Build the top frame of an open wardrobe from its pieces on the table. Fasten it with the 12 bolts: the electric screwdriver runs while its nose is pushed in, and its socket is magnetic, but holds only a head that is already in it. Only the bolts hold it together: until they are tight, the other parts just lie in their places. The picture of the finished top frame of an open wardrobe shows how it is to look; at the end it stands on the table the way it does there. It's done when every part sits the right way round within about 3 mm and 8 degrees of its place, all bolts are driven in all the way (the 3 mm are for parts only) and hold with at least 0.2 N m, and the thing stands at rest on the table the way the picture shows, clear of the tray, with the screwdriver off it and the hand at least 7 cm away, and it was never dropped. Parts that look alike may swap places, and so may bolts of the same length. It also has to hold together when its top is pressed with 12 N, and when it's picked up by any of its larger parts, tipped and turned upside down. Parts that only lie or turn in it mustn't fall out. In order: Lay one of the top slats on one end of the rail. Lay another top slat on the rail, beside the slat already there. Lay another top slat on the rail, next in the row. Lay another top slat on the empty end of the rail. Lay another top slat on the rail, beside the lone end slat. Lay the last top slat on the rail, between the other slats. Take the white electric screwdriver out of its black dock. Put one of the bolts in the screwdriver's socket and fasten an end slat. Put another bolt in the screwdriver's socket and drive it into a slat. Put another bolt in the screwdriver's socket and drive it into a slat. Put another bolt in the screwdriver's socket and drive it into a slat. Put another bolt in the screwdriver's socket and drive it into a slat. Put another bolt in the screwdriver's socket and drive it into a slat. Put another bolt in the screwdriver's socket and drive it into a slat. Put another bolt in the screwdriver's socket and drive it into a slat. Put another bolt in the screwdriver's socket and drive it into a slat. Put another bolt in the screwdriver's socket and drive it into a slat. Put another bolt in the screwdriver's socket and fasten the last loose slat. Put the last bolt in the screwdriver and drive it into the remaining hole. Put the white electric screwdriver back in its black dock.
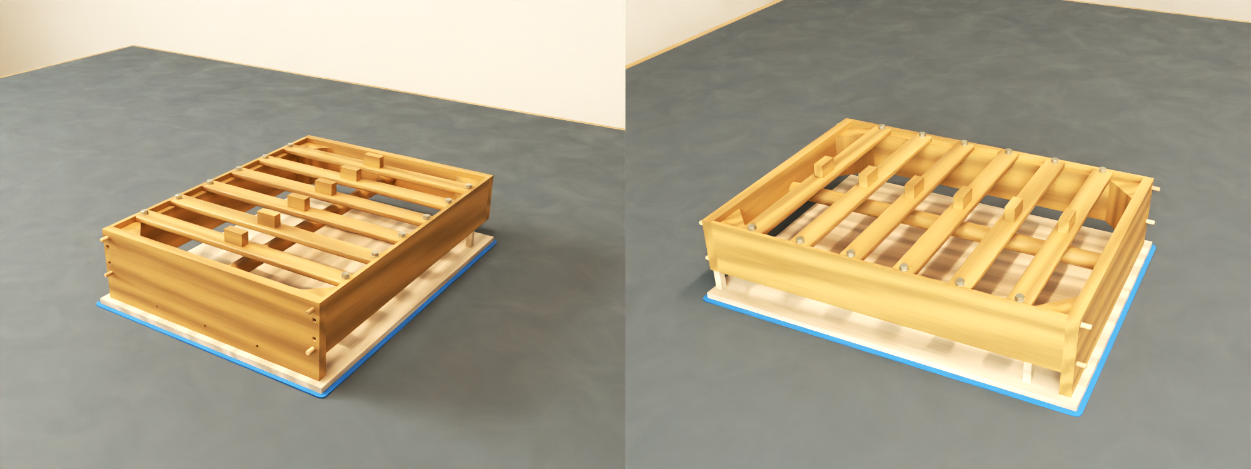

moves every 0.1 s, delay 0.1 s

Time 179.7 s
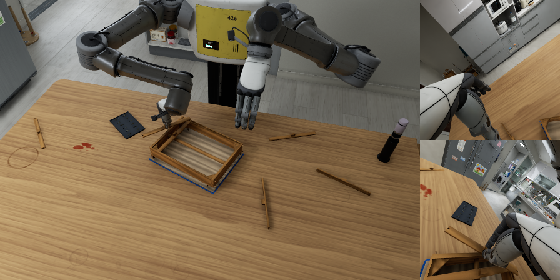C547 R458736492497600506453493588000t517539634i518557635m507548567r489546560e403658505 L524660429500600500526500596104t509510633i525388635m507387635r489387631e609650465

R532499483500471500500t502529487i506471485e553477476
R526501486499475500500t502529487
R517510493499485500500t502529487
R509511496t502529488
Rt502529488
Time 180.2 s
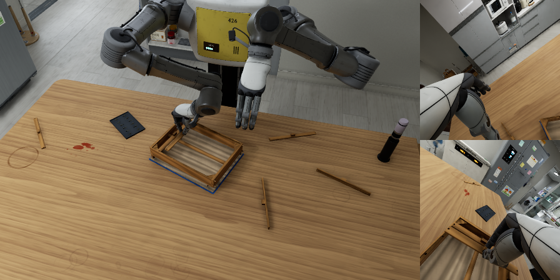C547 R473737485494600505420492559000t517539634i518557636m507548567r489546560e426650494 L524661429500600500526500596104t509510633i525388635m507387635r489387631e609651465

Rt502529488
Rt502529487
R500500502t502529487
Rt502529487
Rt502529487
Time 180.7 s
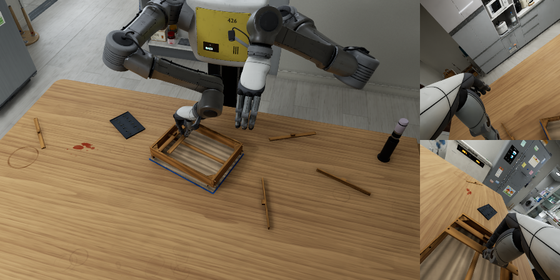C547 R473739484494600504419493559000t517539634i518557636m507548567r489546560e427652493 L524661429500600500526500596104t509510633i525388635m507387635r489387631e609651465

Rt502529488
R499499501t502529488
Rt502529488
Rt502529487
Rt502529487
Rt502529487
Rt502529487
Rt502529488
Rt502528488
Rt502528488
Rt502529487
Rt502529487
Rt502529487
Rt502529488
Rt502528488
Rt502529488
Rt502529487
Rt502529487
Rt502529487
Rt502529487
Rt502529488
Rt502528488
Rt502529487
Rt502529487
Rt502529487
Rt501529488
Rt501529488
Rt501529487
Rt501529487
Rt501529487
Rt501529487
Rt501529487
Rt501529487
Rt501528487
R499500501501500499500t501528487
